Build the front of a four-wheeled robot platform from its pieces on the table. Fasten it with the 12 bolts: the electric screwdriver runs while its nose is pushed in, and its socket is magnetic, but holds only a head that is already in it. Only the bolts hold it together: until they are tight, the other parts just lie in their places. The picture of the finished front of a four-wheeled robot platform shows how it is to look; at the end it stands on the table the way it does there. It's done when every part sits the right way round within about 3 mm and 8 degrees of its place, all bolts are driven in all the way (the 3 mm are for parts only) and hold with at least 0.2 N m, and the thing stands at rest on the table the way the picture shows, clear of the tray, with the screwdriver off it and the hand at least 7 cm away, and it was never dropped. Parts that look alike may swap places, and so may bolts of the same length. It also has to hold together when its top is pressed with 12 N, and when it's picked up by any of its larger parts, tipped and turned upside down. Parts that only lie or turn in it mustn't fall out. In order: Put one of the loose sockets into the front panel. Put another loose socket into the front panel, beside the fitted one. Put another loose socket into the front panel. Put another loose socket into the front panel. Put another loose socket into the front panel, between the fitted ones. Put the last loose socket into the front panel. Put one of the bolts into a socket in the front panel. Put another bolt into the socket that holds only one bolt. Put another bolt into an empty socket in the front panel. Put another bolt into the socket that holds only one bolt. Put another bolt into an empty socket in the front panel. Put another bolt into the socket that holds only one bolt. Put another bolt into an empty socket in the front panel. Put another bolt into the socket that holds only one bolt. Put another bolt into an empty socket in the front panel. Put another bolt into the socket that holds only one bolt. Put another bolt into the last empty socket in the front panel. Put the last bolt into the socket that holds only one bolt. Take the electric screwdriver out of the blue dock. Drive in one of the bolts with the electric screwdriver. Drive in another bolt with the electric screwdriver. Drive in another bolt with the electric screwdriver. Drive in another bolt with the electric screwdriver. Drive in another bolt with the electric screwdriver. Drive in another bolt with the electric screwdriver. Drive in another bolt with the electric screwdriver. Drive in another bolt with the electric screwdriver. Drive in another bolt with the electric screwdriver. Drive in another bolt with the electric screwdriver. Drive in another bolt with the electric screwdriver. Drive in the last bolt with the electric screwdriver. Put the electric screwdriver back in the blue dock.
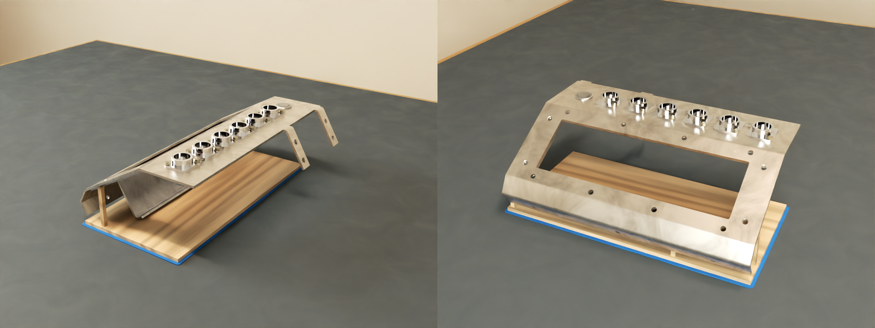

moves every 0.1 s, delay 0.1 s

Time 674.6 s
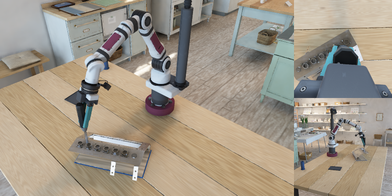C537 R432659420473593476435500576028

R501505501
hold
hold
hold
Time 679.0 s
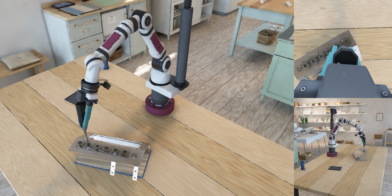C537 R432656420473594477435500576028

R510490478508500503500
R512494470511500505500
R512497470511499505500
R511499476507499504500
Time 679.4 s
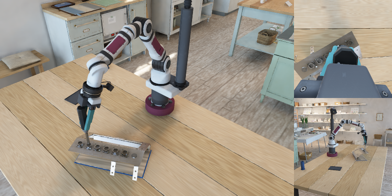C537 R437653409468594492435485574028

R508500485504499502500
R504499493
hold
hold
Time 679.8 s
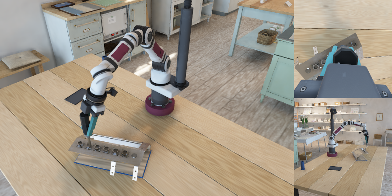C537 R439654405467594495434481573028

R499499500
hold
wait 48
R500500501
R499503502
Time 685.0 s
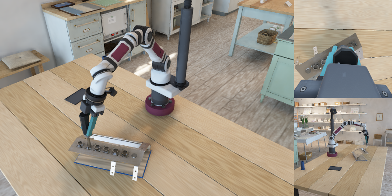C537 R439654405467594495434481573028

R499504502
R498504503
R499504502
R499504502
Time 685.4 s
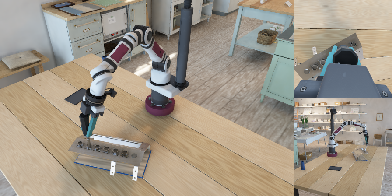C537 R438655406467594495434481573028

R500503501
R500501500
hold
R501500500
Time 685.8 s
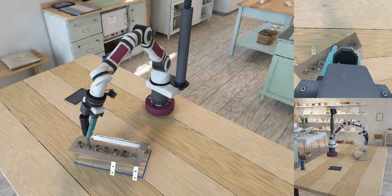C537 R438657406467594495434481573028

R501500499
R501501498
hold
R500500500
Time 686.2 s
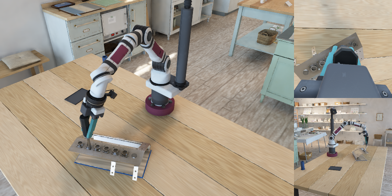C537 R439657406467594495435481573028

R499500501499500500500
R499500502497500499500
R499500504496500498500
R499500504496500498500
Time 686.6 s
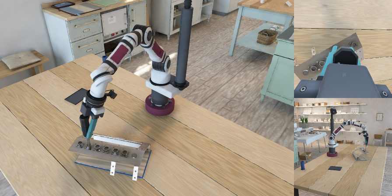C537 R438657407467594493434483573028

R499500504497500498500
R499500504497500498500
R499500505497500499500
R498501505497501498500
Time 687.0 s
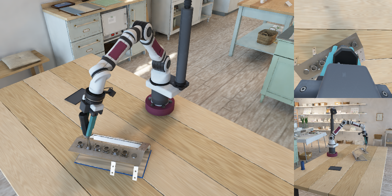C537 R438657408469594487434488574028

R498501505497501498500
R498501505497500498500
R499501505497500498500
R498501506496500498500
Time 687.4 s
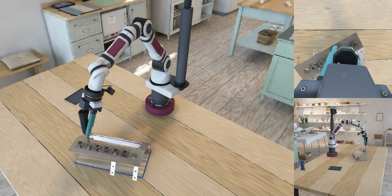C537 R437657410472594482434494575028

R499501506496500499500
R498501506497500498500
hold
R499501502500500500500
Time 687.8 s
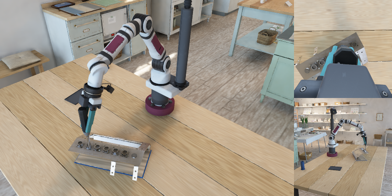C537 R436657412474594476434501575028

R500502500
hold
R499503499
R499504499
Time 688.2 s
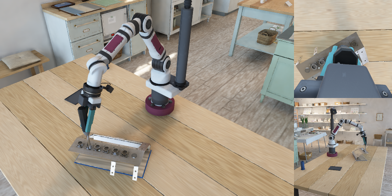C537 R436657412474594476434501575028

hold
R499503499
R499504499
hold
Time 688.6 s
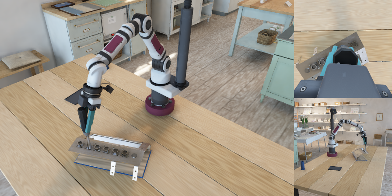C537 R436658412474594477434501575028

hold
hold
hold
hold
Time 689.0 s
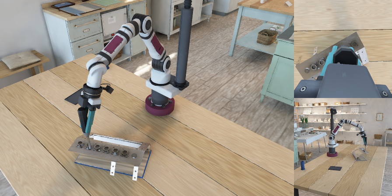C537 R436658412474594477434501575028

hold
R500503500
hold
hold
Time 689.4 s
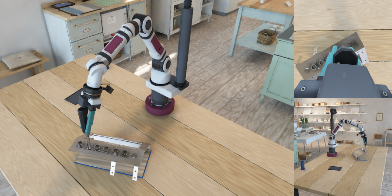C537 R436658412474594476434501575028

hold
R499504500
hold
hold
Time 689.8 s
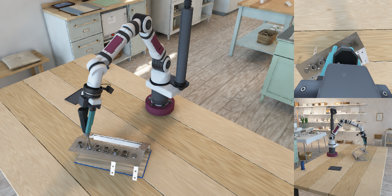C537 R436658412474594476434501575028

hold
hold
hold
R500504500
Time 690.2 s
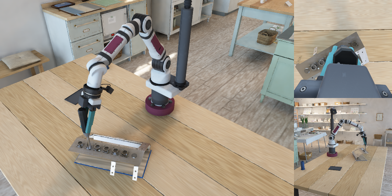C537 R436658412474594476434501575028

hold
hold
hold
hold
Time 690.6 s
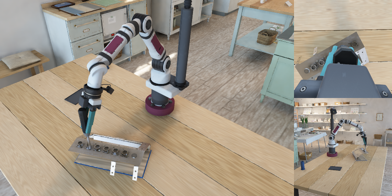C537 R436658412474594476434501575028

hold
hold
hold
hold
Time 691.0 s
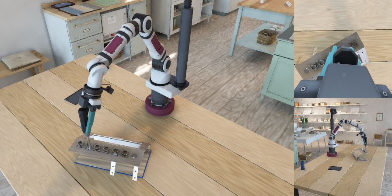C537 R436658412474594476434501575028

R499503500
hold
hold
hold
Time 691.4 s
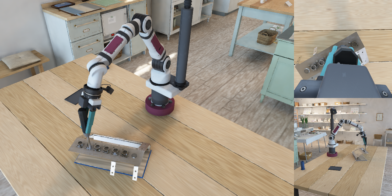C537 R436659412474594476434501575028

hold
hold
hold
hold
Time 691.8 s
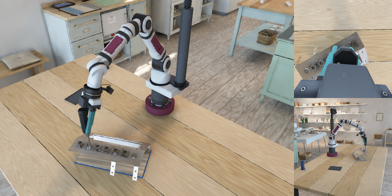C537 R436659412474594476434501575028

hold
hold
hold
hold
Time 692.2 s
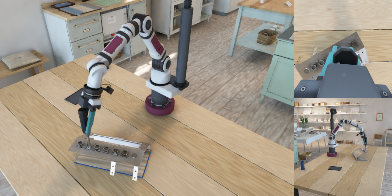C537 R436659412474594476434501575028

hold
hold
hold
hold
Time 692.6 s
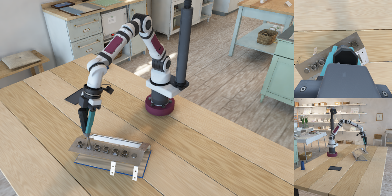C537 R436659412474594476434501575028

hold
hold
hold
hold
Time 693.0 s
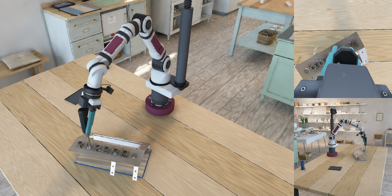C537 R436659412474594476434501575028

hold
hold
hold
hold
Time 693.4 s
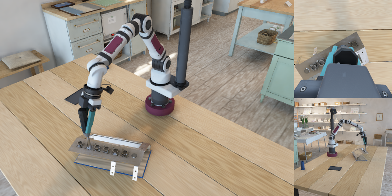C537 R436659412474594476434501575028

hold
hold
hold
hold
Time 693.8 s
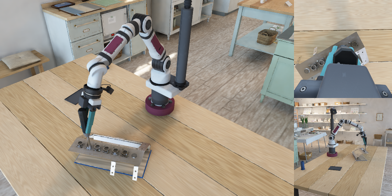C537 R436659412474594476434501575028

hold
hold
hold
hold
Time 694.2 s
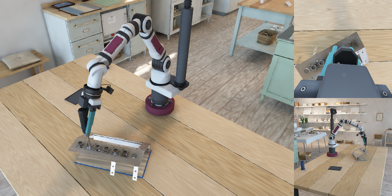C537 R436659412474594476434501575028

hold
hold
hold
hold
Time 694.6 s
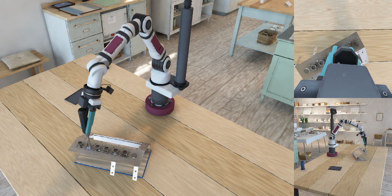C537 R436659412474594476434501575028

hold
hold
hold
hold
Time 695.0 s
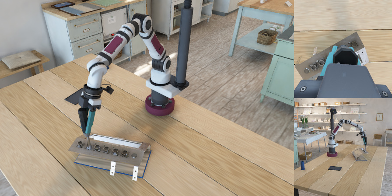C537 R436659412474594476434501575028

hold
hold
hold
hold
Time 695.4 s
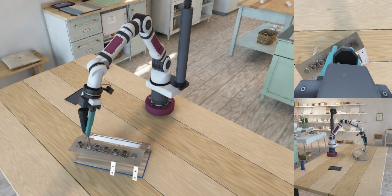C537 R436659412474594476434501575028

hold
hold
hold
hold
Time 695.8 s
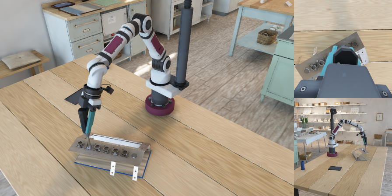C537 R436659412474594476434501575028

hold
hold
hold
hold
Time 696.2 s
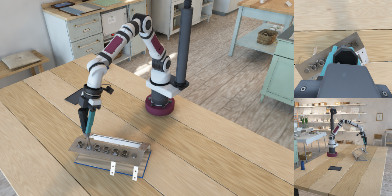C537 R436659412474594476434501575028

hold
hold
hold
hold
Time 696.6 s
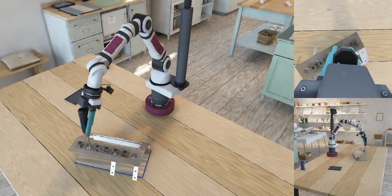C537 R436659412474594476434501575028

hold
hold
hold
hold
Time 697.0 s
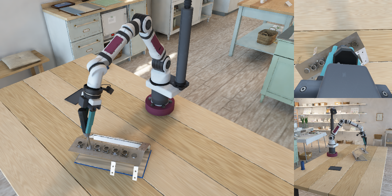C537 R436659412474594476434501575028

hold
hold
hold
hold
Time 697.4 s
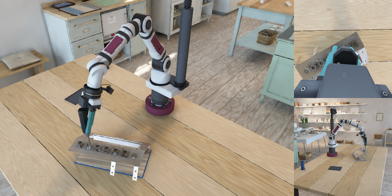C537 R436659412474594476434501575028

hold
hold
hold
hold
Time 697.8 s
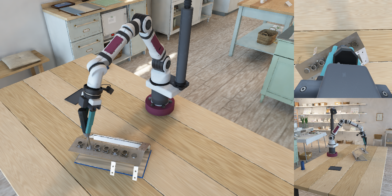C537 R436659412474594476434501575028

hold
hold
hold
R499498500
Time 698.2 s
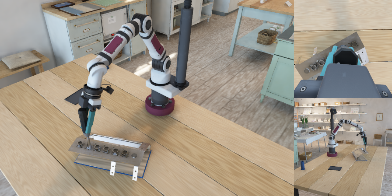C537 R436659412474594476434501575028

R499491500
R499487505498500499500
R498485511495500497500
R499490516492500495500
